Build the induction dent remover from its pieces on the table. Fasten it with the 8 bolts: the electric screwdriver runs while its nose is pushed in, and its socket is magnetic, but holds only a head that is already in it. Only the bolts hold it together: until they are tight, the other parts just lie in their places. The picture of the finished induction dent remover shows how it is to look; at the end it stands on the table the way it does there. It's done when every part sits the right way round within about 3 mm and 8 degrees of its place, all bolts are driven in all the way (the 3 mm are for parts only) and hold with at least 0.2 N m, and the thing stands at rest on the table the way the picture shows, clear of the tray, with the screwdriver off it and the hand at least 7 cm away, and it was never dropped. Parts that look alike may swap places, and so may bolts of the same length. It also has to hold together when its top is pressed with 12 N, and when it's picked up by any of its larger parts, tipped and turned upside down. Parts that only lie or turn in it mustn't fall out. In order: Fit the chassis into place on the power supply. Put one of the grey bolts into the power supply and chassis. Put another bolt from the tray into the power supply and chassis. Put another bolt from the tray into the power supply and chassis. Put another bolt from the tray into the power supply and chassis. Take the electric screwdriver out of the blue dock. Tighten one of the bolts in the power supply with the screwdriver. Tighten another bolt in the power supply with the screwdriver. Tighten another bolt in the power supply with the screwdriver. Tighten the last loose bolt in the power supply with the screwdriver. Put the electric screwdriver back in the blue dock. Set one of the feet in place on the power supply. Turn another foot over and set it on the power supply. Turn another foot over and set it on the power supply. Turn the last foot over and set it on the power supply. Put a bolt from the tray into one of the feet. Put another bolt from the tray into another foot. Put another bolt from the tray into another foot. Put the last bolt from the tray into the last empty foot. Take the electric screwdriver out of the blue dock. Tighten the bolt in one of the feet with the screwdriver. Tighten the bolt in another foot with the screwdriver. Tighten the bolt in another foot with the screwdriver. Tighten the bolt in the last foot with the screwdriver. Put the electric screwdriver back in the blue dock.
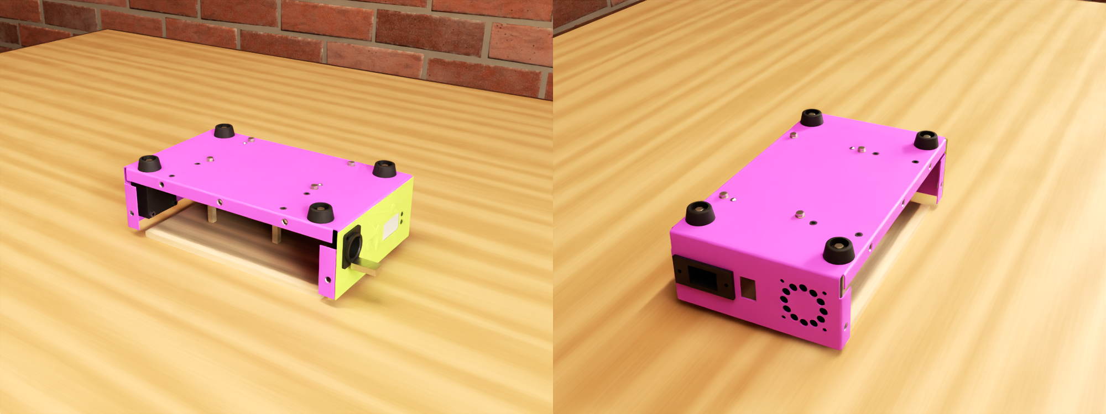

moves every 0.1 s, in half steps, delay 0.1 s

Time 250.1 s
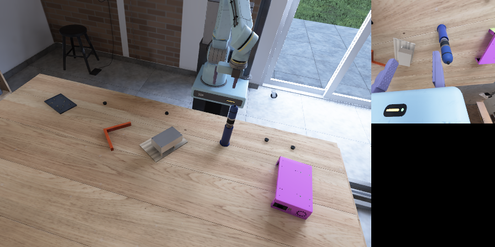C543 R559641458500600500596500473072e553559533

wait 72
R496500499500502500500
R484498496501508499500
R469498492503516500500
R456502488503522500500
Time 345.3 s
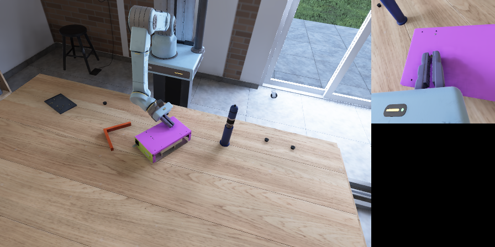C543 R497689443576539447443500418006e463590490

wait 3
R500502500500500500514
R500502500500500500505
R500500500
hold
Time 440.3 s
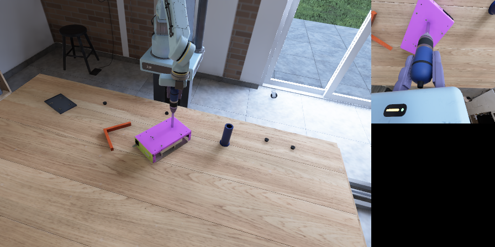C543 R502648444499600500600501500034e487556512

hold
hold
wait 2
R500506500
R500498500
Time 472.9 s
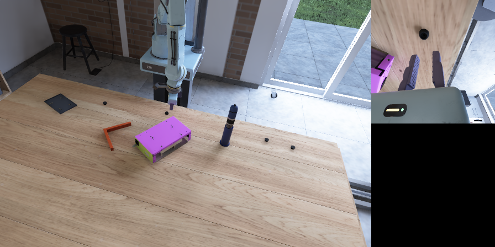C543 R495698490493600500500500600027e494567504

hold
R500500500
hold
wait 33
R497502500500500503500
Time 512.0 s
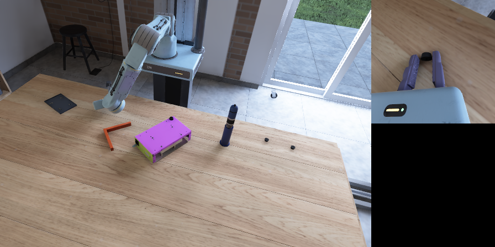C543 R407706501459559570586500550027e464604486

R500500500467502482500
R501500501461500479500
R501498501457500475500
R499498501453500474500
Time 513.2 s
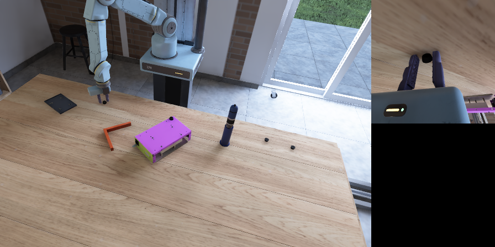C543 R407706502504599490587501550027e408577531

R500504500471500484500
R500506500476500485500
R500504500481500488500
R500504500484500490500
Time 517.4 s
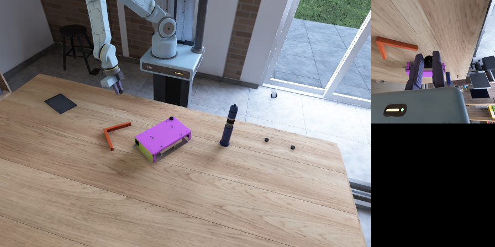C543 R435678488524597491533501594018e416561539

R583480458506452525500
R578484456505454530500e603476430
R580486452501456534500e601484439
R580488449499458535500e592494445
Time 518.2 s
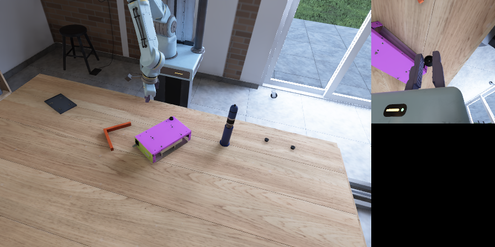C543 R470672468477597492472501596018e459557514

R569500455487476540500
R569502455484478543500
R568504452480480544500
R570506451477480547500
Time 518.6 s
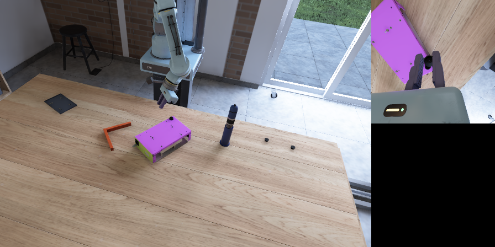C543 R483673459454586478458501591018e478559508

R570508454475482549500
R567512456474486547500e623568482
R563516458472490546500
R557520461474492541500
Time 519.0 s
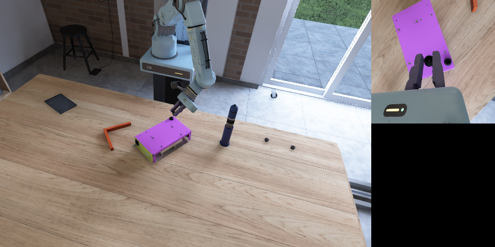C543 R500675447430556455446501584018e512575503

R550522468477494536500
R542526474479496533500
R532530478484498529500
R524532484488498521500
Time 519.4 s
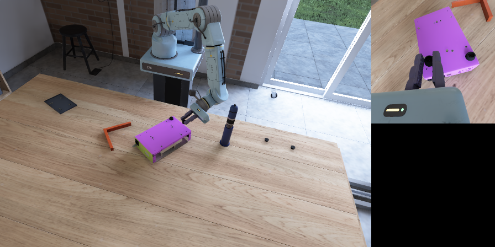C543 R509679442422533446443501582018e527589504

R515532490490498513500
R507528496494498509500
R501522499
R500512500
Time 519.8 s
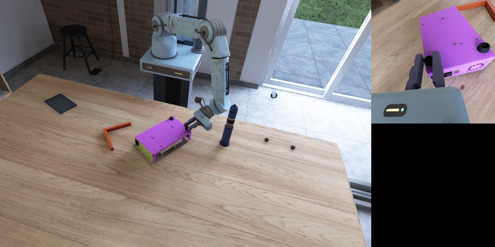C543 R512686440420522444442500582018e536603504

hold
R500500500
hold
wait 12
R499504499
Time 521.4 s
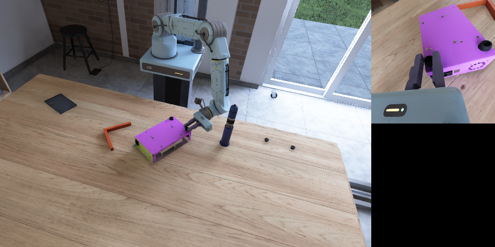C543 R512686440420522444442500582018e536603503

R496508496
R496508496
R497506497
R499504499
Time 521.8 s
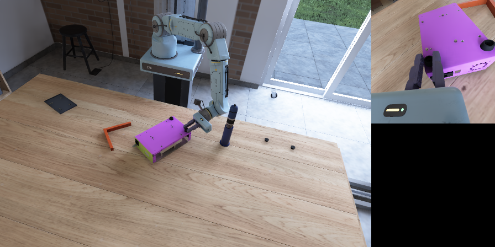C543 R511688439420522444442500582018e536604503

R499504499
hold
R500500500
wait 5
R500500500500500500515
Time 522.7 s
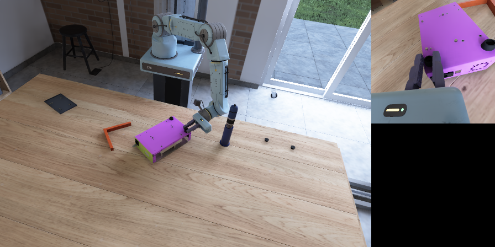C543 R511688439420522444442500582018e536605503

R500500500500500500503
R500500500500500500506
R499498501
R497496503
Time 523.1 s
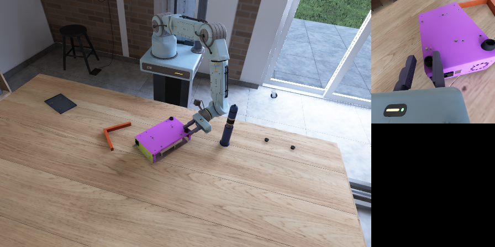C543 R511688439420522444442500582033e536605503

R499488501
R499480501
R499482501
R500490500
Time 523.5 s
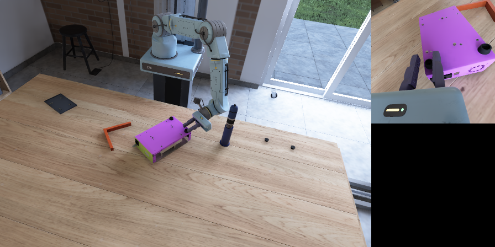C543 R511685440420522444442500582025e536602503

hold
hold
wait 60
R500492500
R500478500
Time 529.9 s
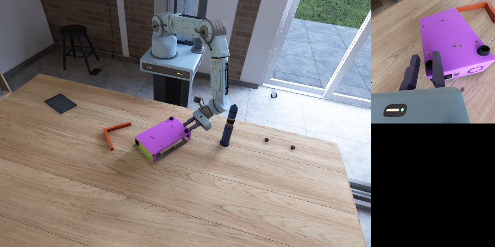C543 R511684439420522444442500582025e535601504

R500462500
R501450499
R501438499
R500426500
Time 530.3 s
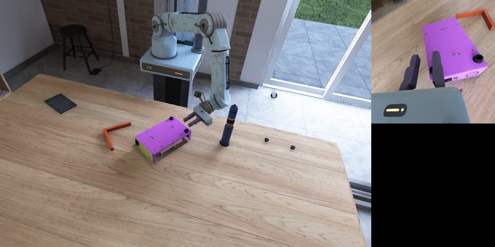C543 R511675439420522444442500582025e535595505

R500416500
R500404500e479430527
R501398501
R499398501
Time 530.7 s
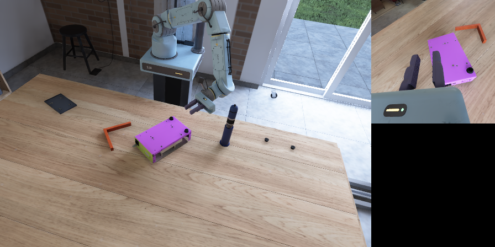C543 R511656439420522444442500582025e532581511

R501402501
R500400500
R500404500
R500410500
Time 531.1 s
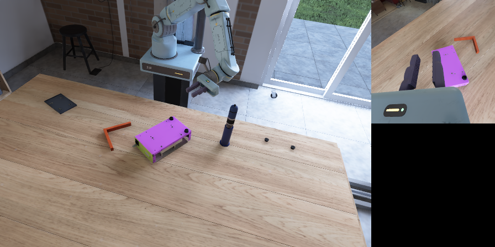C543 R511634440420522444442500582025e527567519

R500430500
R499448499
R499468499
R500486500
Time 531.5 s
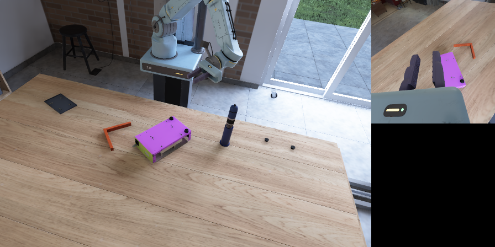C543 R511620440420522444442500582025e524558525

hold
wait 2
B500501500
B500507500
B500517500
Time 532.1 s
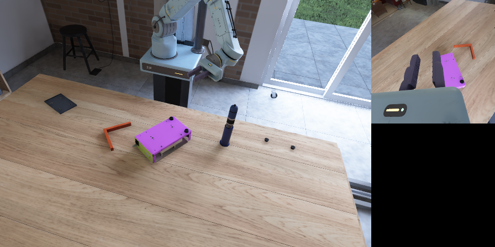C543 R511619440420522444442500582025e524558526

B500529500
B500539500
B500547500
B501554500
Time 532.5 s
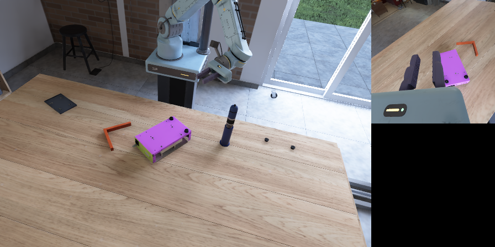C543 R524619436420522444442500582025e540558522

B501559500
B500563500
B500564500
B501563500
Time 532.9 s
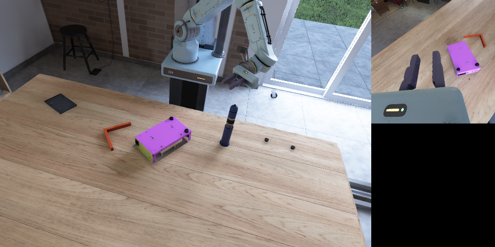C543 R546619430420522444442500582025e559558516

B501562499
B500558499
B500552500
B500543500
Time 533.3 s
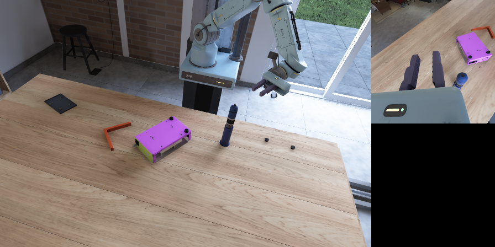C543 R575619422420522444443500582025e590558507

B500535500
B501525500
B501514500
hold
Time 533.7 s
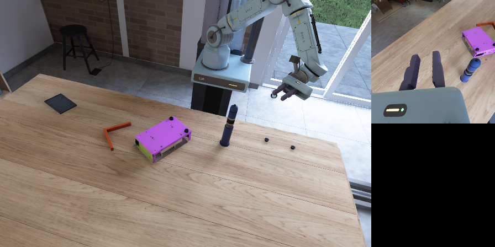C543 R588619418420522444443500582025e600558505

hold
hold
hold
hold
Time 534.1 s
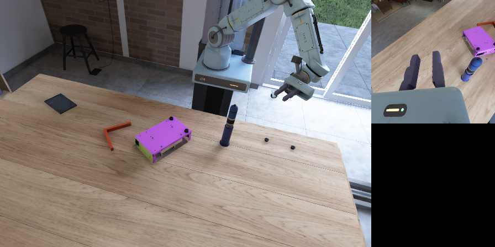C543 R588619418420522444443500582025e601558504

hold
hold
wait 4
R503494503503502497500
R507486507504504493500
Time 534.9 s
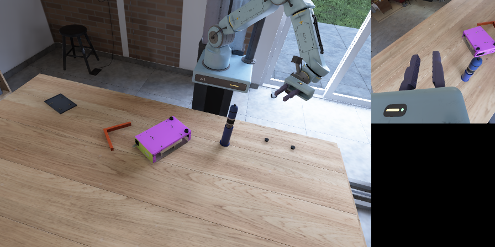C543 R588619418420523445443500582025e601557504

R510488513507510487500
R513496518511514483500
R519506524514518477500
R525514529514522471500
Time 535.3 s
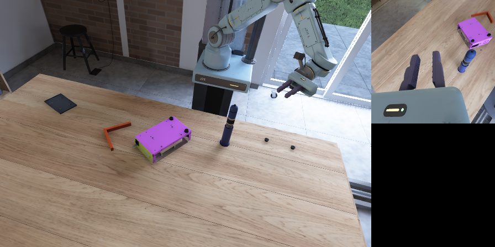C543 R591618422419537455451500587025e599555505

R530526532516526466500
R532536536516530460505
R533546538515530459500
R537552539512530456496
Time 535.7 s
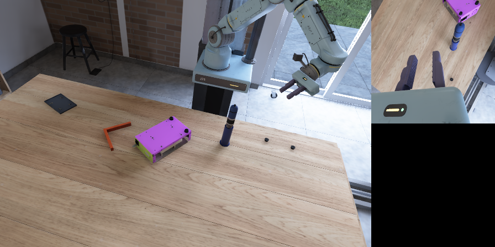C543 R598625430426563477470501596030e597556503

R539560538509532456500
R537564536506532456500
R539574538505530455500
R537582536504530456500
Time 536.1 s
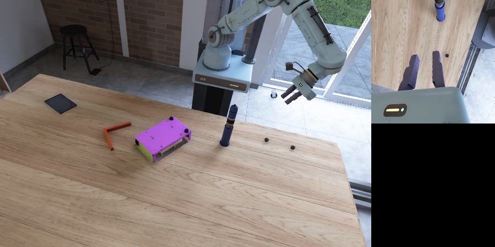C543 R606637437444583494491501600027e593557499

R537590533499528458500
R534594528497526460500
R529596525497522466500
R524598521497520469500
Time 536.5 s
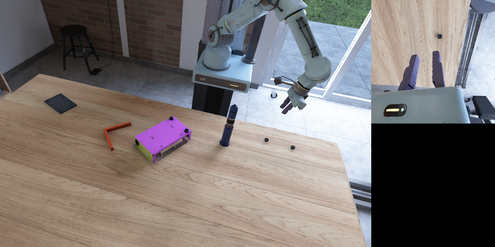C543 R614657444471596502511501599027e588559495

R520596517497516475500
R517594514495514482500
R513586510497510486500
R509578508497506489500
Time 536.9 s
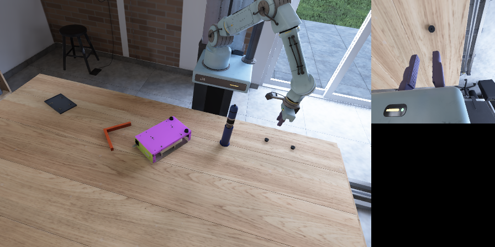C543 R618677447487599502523501597027e586566488

R506566506497504492500
R504560504499504496500
R501550501
R501542501499500499500
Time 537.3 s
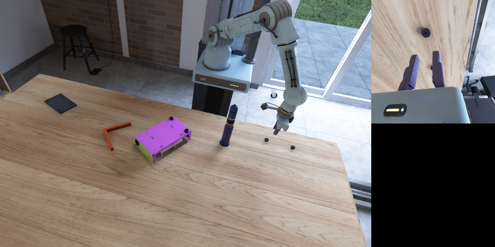C543 R619692448492600501526501597027e589574482

R501532501
R501524501
R500516500
hold
